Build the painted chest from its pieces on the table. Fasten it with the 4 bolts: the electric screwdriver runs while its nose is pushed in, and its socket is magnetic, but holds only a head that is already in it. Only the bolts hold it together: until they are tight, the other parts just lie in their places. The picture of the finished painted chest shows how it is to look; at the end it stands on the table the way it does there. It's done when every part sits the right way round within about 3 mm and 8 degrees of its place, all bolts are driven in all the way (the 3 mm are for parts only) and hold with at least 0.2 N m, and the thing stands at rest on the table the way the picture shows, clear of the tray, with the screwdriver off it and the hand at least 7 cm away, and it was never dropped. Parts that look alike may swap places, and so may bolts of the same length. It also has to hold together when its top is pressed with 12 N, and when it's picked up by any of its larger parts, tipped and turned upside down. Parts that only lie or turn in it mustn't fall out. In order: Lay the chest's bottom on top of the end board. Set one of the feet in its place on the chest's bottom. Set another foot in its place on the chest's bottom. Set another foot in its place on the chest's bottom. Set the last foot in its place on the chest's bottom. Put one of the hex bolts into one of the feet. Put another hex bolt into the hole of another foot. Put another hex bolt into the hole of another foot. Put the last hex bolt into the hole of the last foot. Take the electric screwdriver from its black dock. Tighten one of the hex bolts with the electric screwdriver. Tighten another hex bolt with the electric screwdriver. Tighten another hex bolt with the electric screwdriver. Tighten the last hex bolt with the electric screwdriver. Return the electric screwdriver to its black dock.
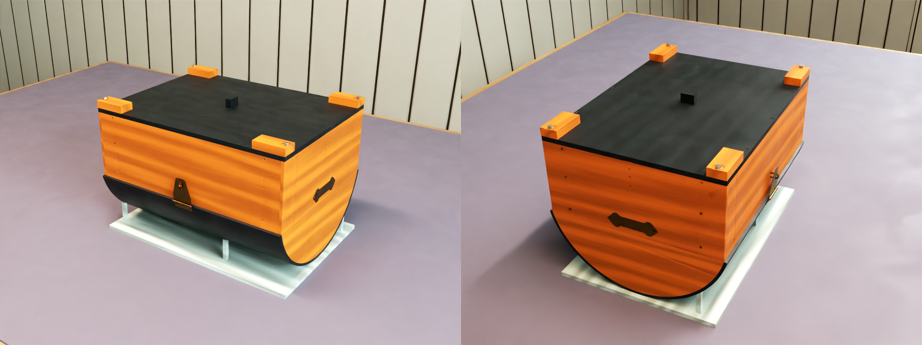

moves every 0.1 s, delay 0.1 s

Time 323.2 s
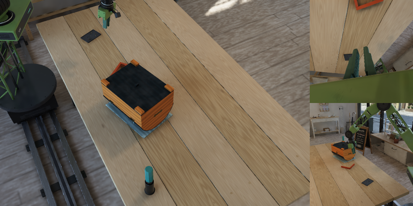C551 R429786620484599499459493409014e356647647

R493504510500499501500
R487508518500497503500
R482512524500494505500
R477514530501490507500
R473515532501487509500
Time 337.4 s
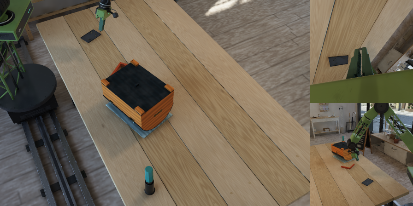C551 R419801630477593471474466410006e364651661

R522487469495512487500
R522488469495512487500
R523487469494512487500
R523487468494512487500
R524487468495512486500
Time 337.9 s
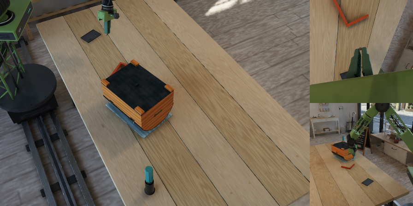C551 R431794613492594466447467422006e361649654

R524488467495512486500
R524488467494512487500
R525489467494512487500
R525489467495512487500
R524490467495512487500
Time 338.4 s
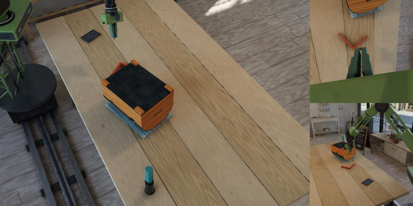C551 R444788596506591458424477440006e360650647

R523491468494512487500
R522492467494513487500
R522493466494513487500
R523495466494512487500
R524495465494511487500
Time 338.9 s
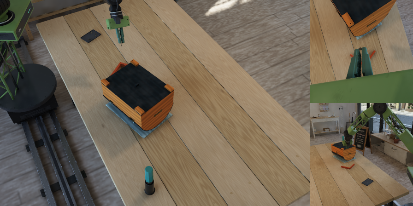C551 R457783578515584447408492461006e363654641

R523497464495511488500
R521500467496509490500
R518505472497506493500
R515512480498504496500
R510515487498502498500
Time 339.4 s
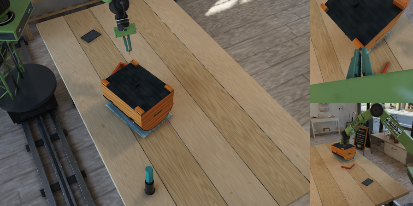C551 R467783561520577439403507476006e369662634

R506513494
R501509499
hold
hold
R500500500
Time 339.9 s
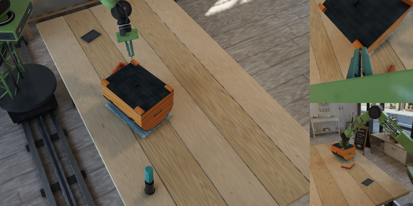C551 R469788559521576438403508477006e373667632

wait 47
R501502500
R501503500
R501504500
R501504500
hold
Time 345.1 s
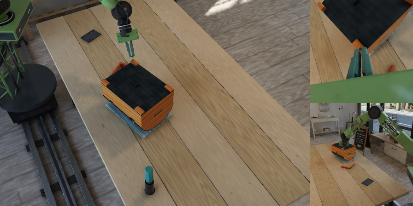C551 R470789559521576438403508477006e374667631

hold
hold
hold
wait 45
R500501500
R500502500
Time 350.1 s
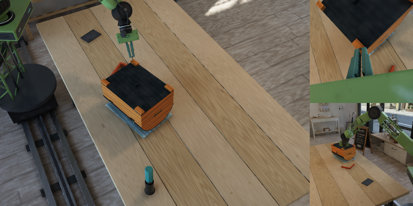C551 R470790559521576438403508477006e374668631

R500502500
R500502500
hold
hold
R500500499
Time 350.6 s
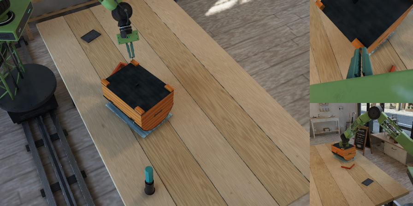C551 R470791559521576438403508477006e374668631

hold
R500503499
R500505500
R500506500
R500505500
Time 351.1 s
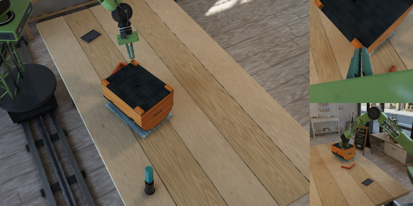C551 R470792559521576438403508477006e375669631

hold
hold
hold
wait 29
R500501500500500500514
R500501500500500500508
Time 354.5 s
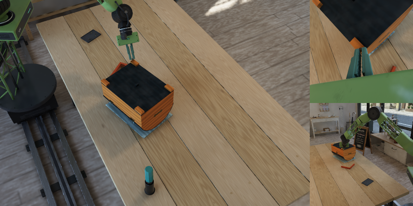C551 R470793559521576438403508477006e375670631

hold
R501501499
hold
hold
hold
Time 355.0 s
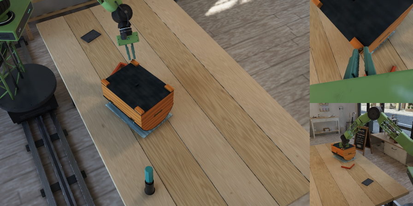C551 R470793559521576438403508477014e375670631

hold
hold
R500500500
hold
hold
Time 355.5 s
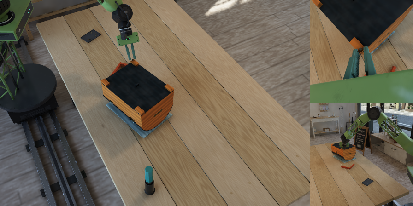C551 R470793559521576438403508477014e375670631

hold
hold
hold
hold
hold
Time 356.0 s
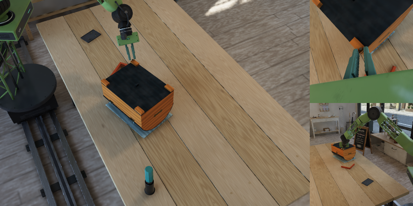C551 R470793559521576438403508477014e375670631

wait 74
R500499500
R500495500
R499489501
R495482507500499501500
R490479515500497503500
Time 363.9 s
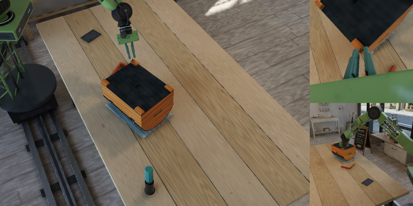C551 R470790559521576438403507477014e374668631

R485483526499493506500
R482491533498489510500
R482496532498487512500
R483499528498486513500
R484503525498486513500
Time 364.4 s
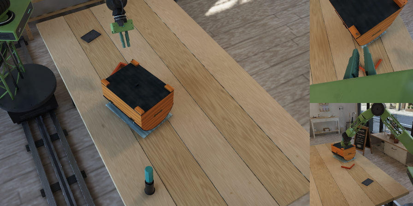C551 R462784574520577439409492460014e368659639

R485505526498486513500
R484505525498486513500
R483505524497487513500
R485506524497487513500
R486506524498486513500
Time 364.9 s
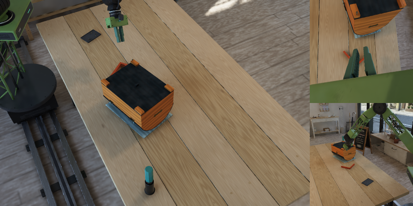C551 R453786587517578440426470440014e365654646

R485505523498486513500
R484505524498486512500
R484507525498486512500
R483507524498487513500
R485508524498487513500
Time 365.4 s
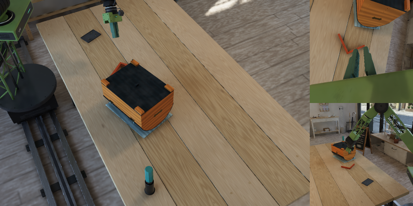C551 R445789600515579440453452426014e363651653

R486508524498486513500
R485507525497486513500
R486506526497486513500
R485507525498487513500
R484507524498487513500
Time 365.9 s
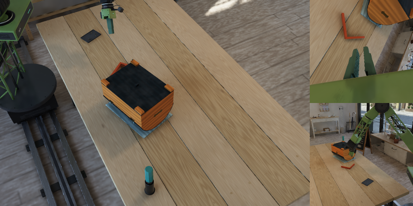C551 R437793613511579440486441420014e363650661

R484508524498486513500
R485507524498486513500
R485508524498486513500
R485510524498486513500
R485511524497486512500
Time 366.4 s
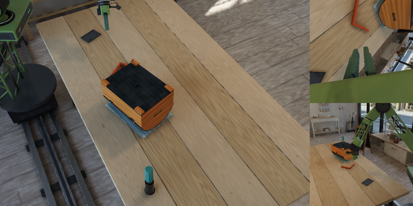C551 R429798626508578439521438424014e363649669

R485511523497487512500
R485510523498487513500
R485511522498486513500
R486511522498486513500
R486511522498486513500
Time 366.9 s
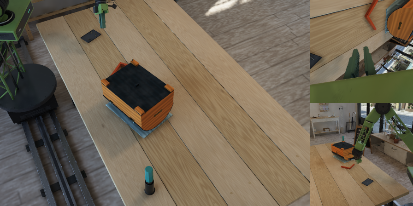C551 R421803638507577436553443437014e365650678

R485511522497487513500
R484513522497486513500
R485514521498486513500
R486513520498486512500
R487513521498487512500
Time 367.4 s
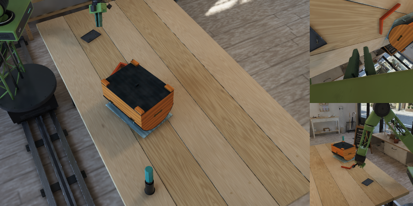C551 R413810650506575434579456457014e369654688

R488514522498486513500
R487515521497486513500
R487517521497486513500
R488518520498487513500
R488519519498487513500
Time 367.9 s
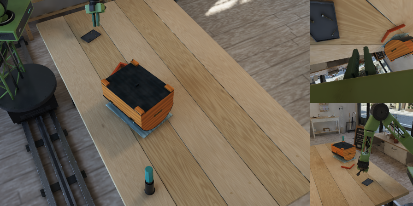C551 R406818661506573432595475482014e373659699

R489520519498486512500
R489523518498487512500
R490527516498489510500
R493529514498491508500
R495527510499494505500
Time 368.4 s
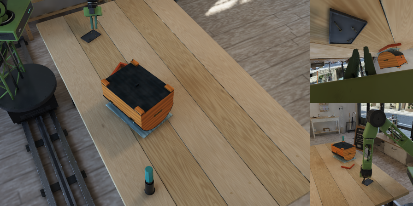C551 R400831671507571430600496505014e380669710

R497523505500497503500
R499516501
R500510500
hold
hold
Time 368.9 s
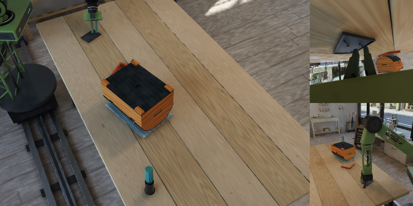C551 R399840673507571430600500509014e387679715

hold
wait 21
R501501500
R502502501
R502502501500499500500
R501502501
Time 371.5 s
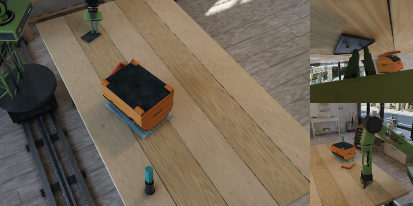C551 R399840673507571430600499509014e388680715

R500503500
R500504501
R499505501
R499505500
R500505499
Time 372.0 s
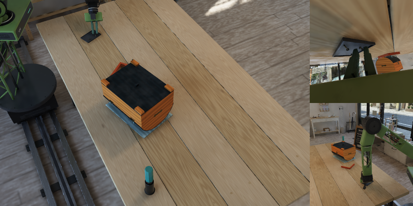C551 R399842673507571430600499510014e389681716

R500500500
hold
hold
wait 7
R500500500500500500486
R500501499
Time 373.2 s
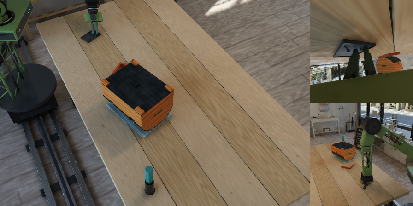C551 R399843673507571430600500510014e389682716

hold
R500501499
hold
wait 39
R500498500
R500493500
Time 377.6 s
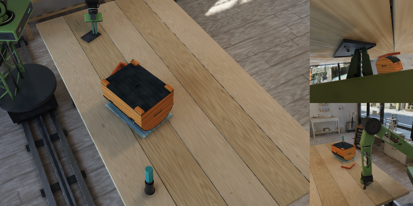C551 R399843673507571430600499510006e389682716

R501483498500501499500
R502474497501503497500
R503470494501507494500
R505469492502511490500
R506472490502514488500
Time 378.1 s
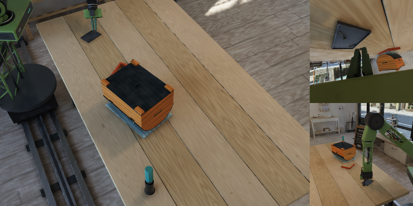C551 R400833671507571430600495505006e383672712

R506475488502514488500
R507479487502514488500
R509480486502514487500
R510481486502514487500
R511482485502514487500
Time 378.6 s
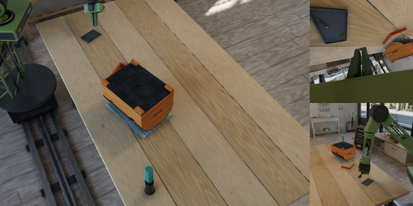C551 R404820665506573432594473479006e374661703

R511483484502514487500
R512484483502514487500
R512485482503514487500
R512486482503514487500
R512487482502514487500
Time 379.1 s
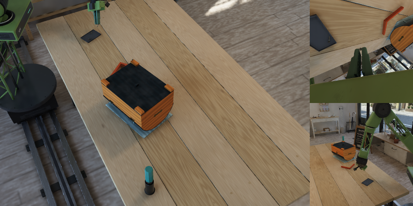C551 R410811656506575434576454454006e368654693

R512487482502514487500
R511487482502514487500
R512487483502513487500
R514488483502513487500
R514489482503514487500
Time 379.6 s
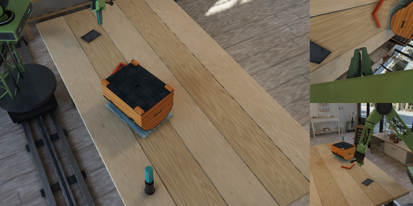C551 R417804647507576436549441435006e364650685

R514490481503514487500
R515490480502514487500
R514490481502514487500
R513490481502514487500
R513490481502514487500
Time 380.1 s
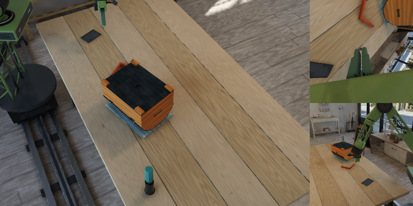C551 R424798637509578438515437424006e362648677

R514491479502514487500
R515491479503514487500
R514491479503514487500
R514491480502513487500
R514492479502513487500
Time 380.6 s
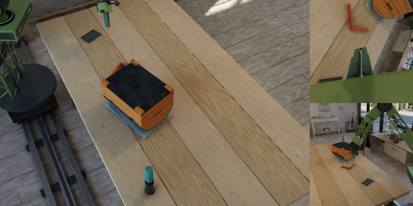C551 R432793626511579439480442421006e360647670

R515492478502514487500
R516493478502514487500
R516493479502514487500
R515492479502514487500
R514492479502513488500
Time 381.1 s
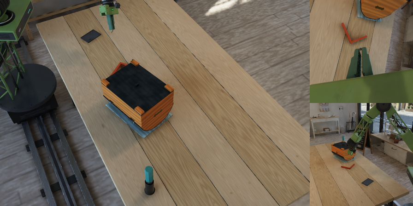C551 R440789614514578439448454428006e361647663

R513494478502511489500
R513494479502508492500
R513494480501506494500
R511495485500504496500
R508496491
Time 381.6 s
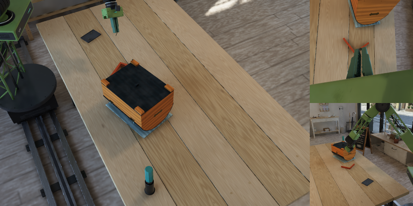C551 R447785603516578440428467439006e361649657

R505498495
R502499497500500500500
hold
hold
hold
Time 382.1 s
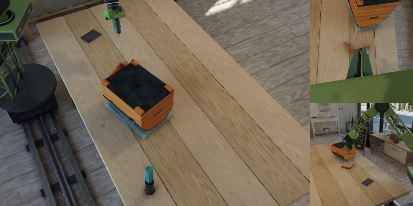C551 R449784600516578439427468440006e362650655

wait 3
B500500498
B500500488
B501499471
B501498453
B501498443
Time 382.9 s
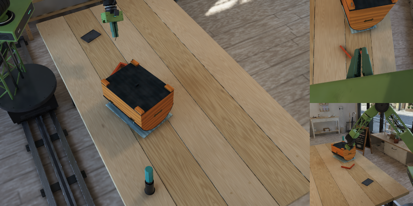C551 R445784588513578438424468444006e361650651

B502498441
B501498447
B501499460
B501500479
hold
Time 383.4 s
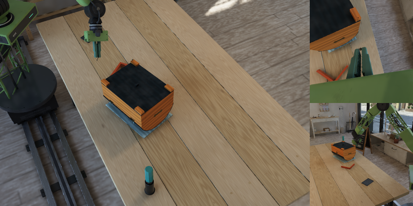C551 R425784551502578437415468459006e354650626

hold
hold
hold
R500500500
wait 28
R501500498
